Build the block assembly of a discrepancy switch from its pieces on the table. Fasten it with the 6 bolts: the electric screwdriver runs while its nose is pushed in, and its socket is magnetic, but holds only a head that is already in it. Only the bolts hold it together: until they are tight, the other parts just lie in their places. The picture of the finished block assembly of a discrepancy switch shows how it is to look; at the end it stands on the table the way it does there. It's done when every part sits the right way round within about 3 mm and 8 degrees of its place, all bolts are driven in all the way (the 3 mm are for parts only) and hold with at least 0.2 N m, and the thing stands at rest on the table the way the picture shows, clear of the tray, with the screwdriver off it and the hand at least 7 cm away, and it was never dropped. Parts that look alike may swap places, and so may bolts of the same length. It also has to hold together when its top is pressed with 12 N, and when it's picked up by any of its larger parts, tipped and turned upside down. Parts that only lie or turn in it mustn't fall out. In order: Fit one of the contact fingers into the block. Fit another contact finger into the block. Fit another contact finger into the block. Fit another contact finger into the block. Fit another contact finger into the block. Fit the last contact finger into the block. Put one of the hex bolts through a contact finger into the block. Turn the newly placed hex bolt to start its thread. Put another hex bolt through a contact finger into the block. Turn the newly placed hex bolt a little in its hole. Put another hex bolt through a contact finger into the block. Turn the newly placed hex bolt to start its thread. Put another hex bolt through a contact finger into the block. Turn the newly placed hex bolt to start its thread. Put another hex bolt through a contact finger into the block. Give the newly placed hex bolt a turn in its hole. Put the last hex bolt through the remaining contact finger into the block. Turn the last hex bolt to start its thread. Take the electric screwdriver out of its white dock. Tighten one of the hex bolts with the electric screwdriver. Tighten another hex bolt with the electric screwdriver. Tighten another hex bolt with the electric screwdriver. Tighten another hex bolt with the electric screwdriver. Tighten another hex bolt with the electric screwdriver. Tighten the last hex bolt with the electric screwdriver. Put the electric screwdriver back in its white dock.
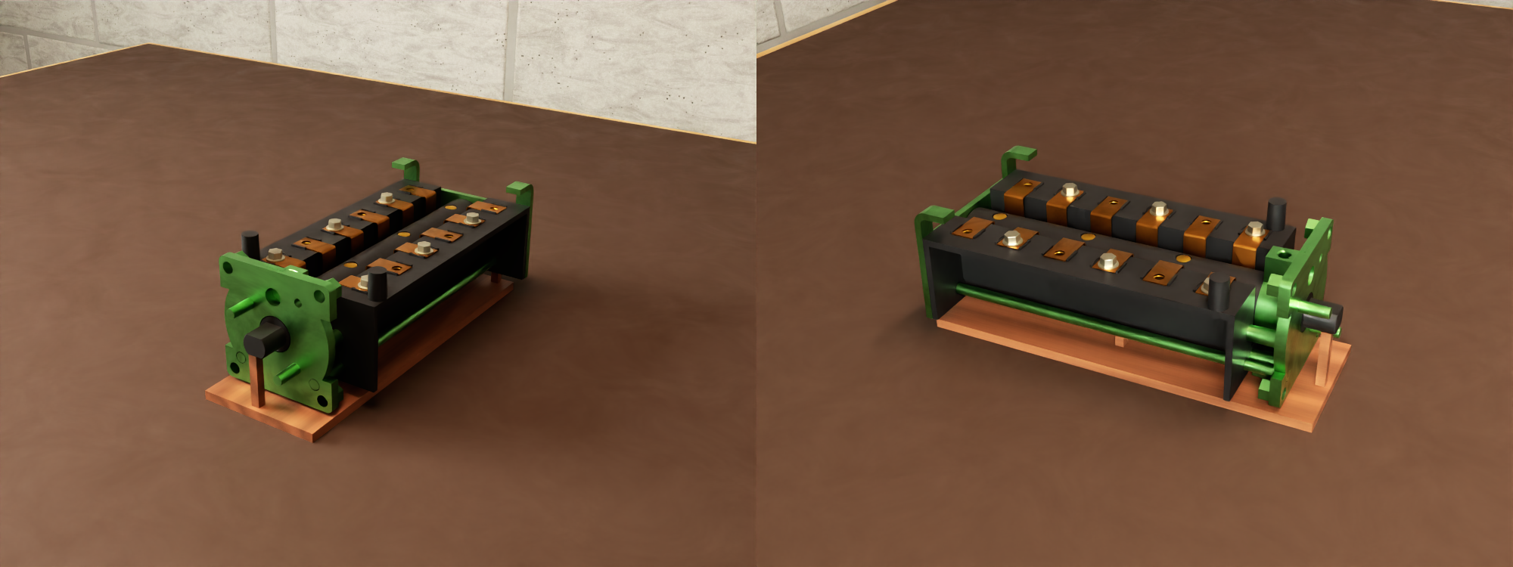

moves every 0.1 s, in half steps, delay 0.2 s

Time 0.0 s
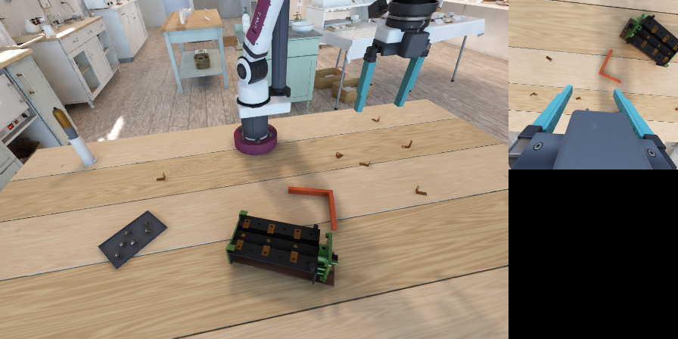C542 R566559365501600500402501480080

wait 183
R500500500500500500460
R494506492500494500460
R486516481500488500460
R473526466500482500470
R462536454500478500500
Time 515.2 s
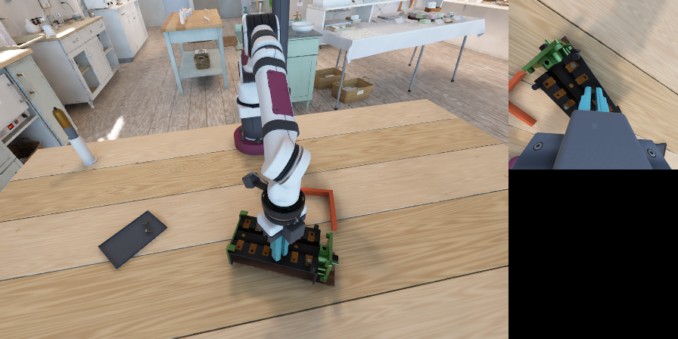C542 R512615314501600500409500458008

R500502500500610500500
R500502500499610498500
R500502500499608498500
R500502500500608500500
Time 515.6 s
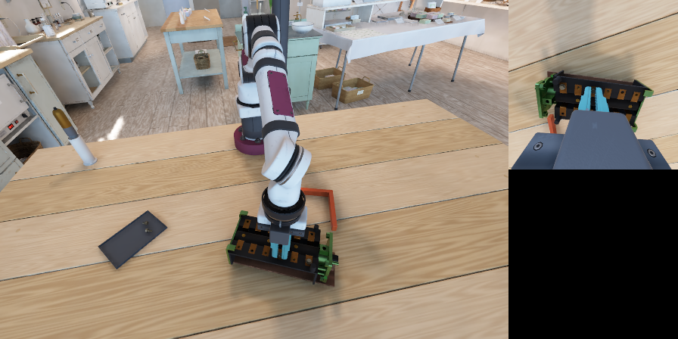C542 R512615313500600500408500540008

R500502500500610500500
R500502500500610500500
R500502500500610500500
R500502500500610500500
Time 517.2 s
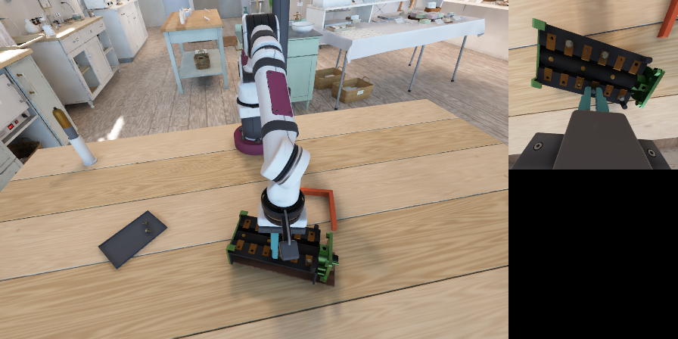C542 R510616312500600501600500496008

hold
hold
hold
hold
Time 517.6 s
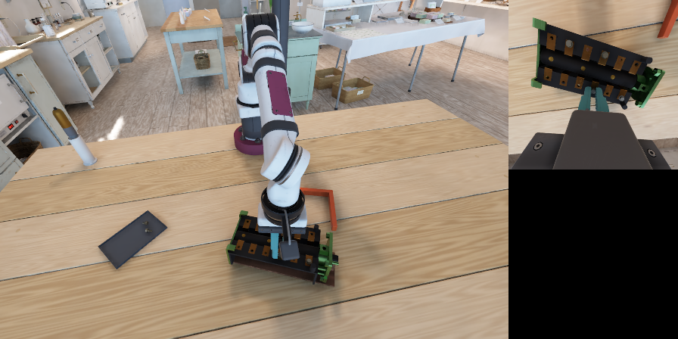C542 R510616312500600500600500496008

R500498500
R500500500500500500507
hold
hold
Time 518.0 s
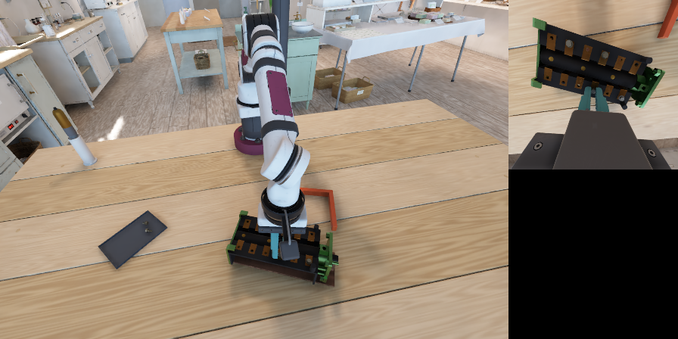C542 R510616312500600500600500496008

hold
hold
hold
hold
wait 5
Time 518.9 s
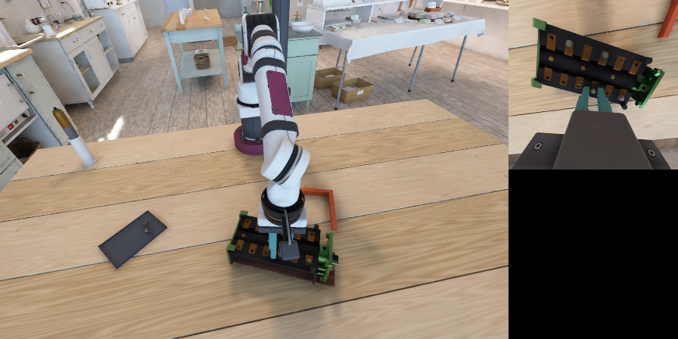C542 R510616312500600500600500496015

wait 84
R500492500500498500509
R497474500500494500500
R480462502500486500500
R453460507500472500500
R429466512501464502500
R413476513501464502500
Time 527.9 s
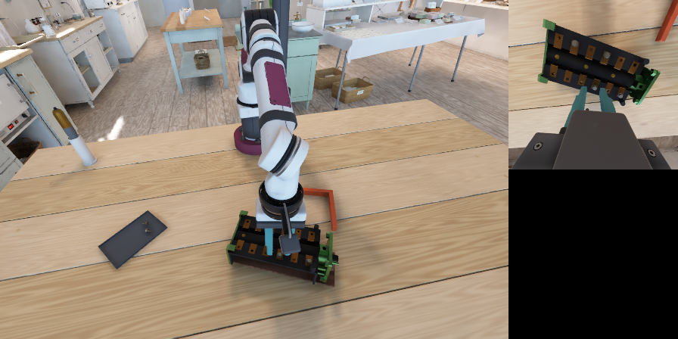C542 R507609312500600500600500505024

R406486516501464502500
R405494519501464502500
R405498522501466502500
R406498526501468502500
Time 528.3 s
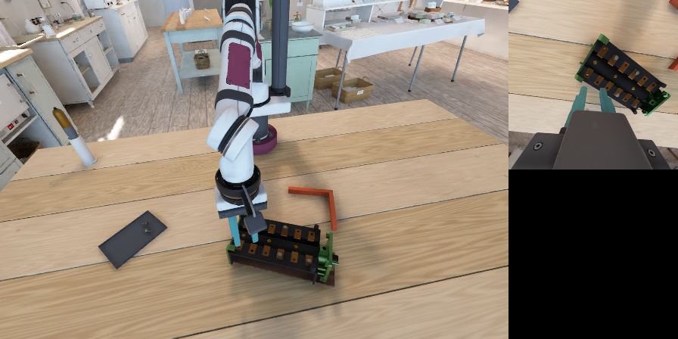C542 R488605315499600500595501532024

R407500528501468502500
R407502528501468502500
R407504532501468502500
R409506534501468502500
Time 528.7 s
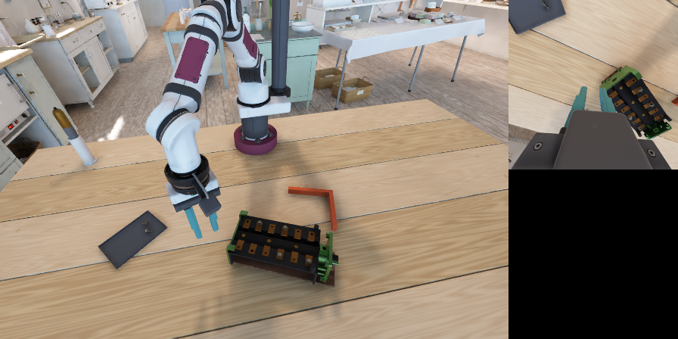C542 R467605321499600499584501555024

R411510537501468502500
R412512539501468502500
R413514540501468502500
R414518542501466502500
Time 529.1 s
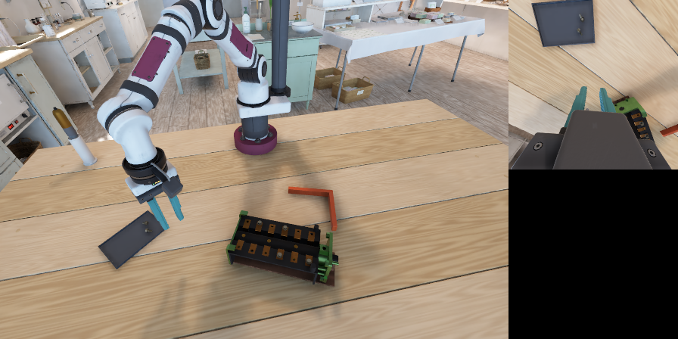C542 R445606329500600499565501576024

R414520545501466502500
R418524547501464502500
R427532546501462502500
R438542540501460502500
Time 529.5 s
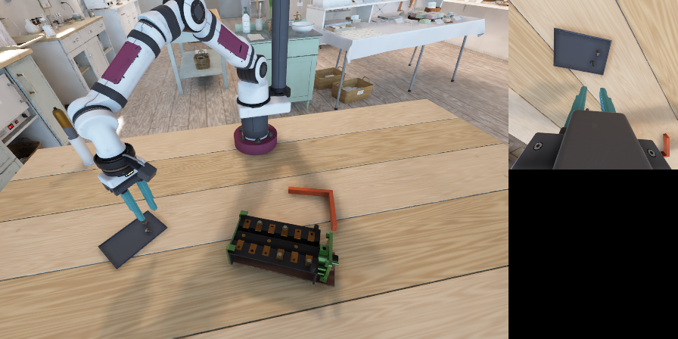C542 R429610338500600499546501589024

R458544530501466502500
R483544515501480502500
R499534506501492502500
R503516500
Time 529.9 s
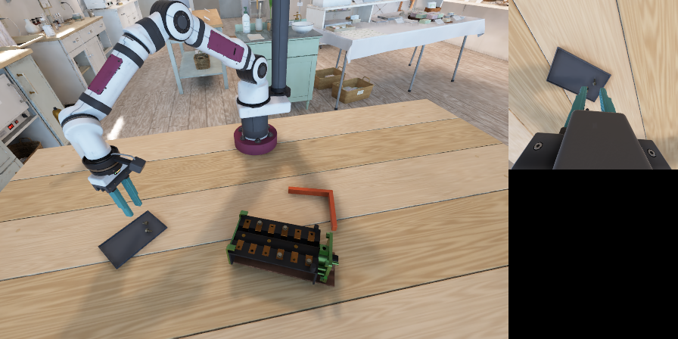C542 R418619346500600499521501598024

hold
hold
hold
hold
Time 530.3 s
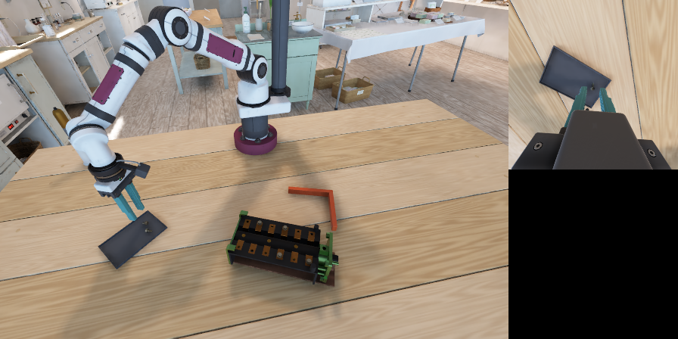C542 R418622346499600500519500598024

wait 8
R500502500
R506518498
R512536496
R512540496
R510536497498498501500
